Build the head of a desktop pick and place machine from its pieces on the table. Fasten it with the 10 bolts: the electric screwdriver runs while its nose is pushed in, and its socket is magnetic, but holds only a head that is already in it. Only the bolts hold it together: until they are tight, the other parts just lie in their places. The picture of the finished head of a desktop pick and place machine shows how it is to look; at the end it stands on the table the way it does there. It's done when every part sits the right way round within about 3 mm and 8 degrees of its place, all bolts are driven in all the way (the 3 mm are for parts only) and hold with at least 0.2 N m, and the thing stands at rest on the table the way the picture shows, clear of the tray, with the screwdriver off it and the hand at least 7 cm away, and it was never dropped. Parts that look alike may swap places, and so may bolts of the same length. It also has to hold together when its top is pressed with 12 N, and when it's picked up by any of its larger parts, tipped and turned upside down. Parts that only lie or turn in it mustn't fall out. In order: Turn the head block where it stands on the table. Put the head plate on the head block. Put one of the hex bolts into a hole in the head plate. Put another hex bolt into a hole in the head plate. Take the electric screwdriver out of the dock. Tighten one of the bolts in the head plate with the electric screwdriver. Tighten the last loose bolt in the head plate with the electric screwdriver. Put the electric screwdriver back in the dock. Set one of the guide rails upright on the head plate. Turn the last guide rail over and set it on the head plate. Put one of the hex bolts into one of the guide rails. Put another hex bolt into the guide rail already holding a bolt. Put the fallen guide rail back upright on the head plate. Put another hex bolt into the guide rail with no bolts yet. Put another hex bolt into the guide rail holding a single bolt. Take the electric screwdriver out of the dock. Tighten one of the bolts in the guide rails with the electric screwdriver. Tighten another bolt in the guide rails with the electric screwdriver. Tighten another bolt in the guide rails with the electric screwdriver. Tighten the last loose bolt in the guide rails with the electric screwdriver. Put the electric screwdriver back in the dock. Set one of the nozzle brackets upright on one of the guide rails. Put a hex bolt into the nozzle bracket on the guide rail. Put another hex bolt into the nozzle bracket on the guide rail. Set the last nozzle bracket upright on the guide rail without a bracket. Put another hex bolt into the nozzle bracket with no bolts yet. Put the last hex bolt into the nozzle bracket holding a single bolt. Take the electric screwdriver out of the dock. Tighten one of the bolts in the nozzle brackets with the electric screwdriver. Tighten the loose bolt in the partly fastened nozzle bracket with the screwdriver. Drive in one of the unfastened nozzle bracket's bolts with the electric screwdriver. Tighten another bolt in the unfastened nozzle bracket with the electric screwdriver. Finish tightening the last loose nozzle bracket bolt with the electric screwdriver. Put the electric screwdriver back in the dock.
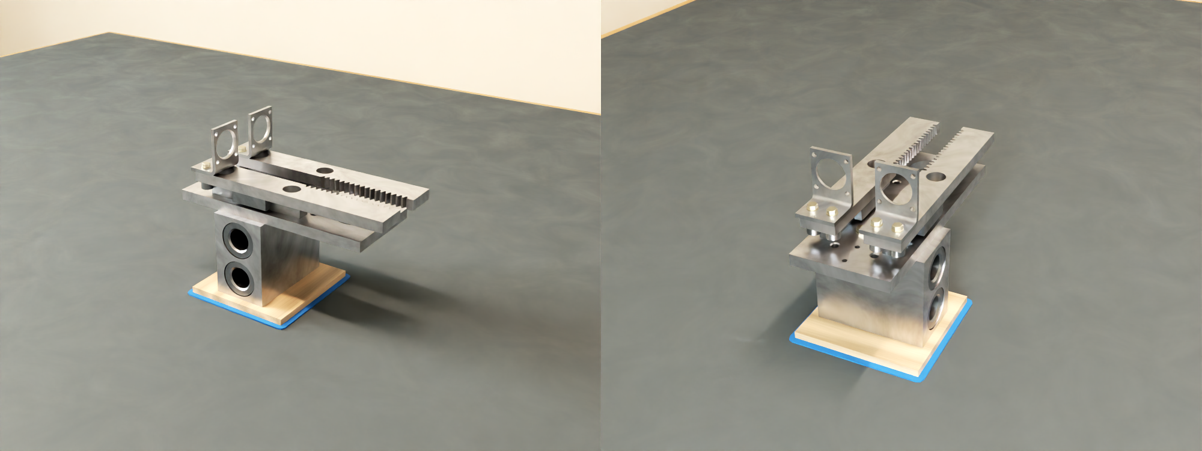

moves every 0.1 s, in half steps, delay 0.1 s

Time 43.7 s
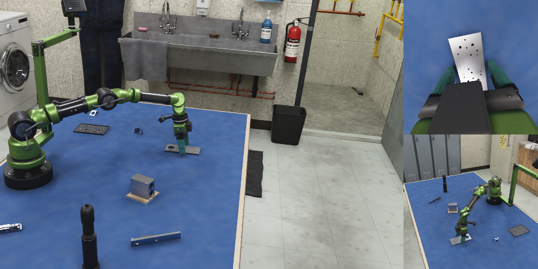C525 R492707652517599497487499401080e415639616

hold
R500500500500500500460
R498500500500500500460
R500500500500500500460
hold
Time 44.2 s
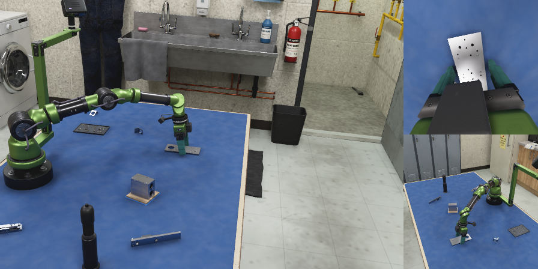C525 R492708652517598497487499401074e415639616

R500500500500500500460
R500500500500500500490
R500500500500500500490
R500500500500500500490
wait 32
R500492500
R498478498
R497458486500508500500
